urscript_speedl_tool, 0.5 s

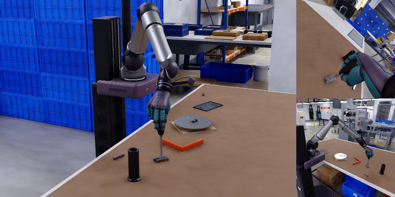R 46 537 1414, -3 100 -9, -36 -10 -93, 20, tips 16 30 124, 24 63 124, 6 67 124, -10 43 56, -22 42 51. Base. Camera 682, 0 29 96, 100 1 0

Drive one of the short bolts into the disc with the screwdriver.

speedl(in_tool([0.000, 0.001, 0.002, 0.00, 0.00, 0.00]), a=5)
rq_move(241)
set_thumb([0.000, 0.000, 0.000])
set_index([0.000, 0.000, 0.000])
set_middle([-0.001, -0.002, -0.002])
set_ring([0.000, 0.000, 0.000])
set_little([0.000, 0.000, 0.000])
set_base([0.000, 0.000, 0.000])
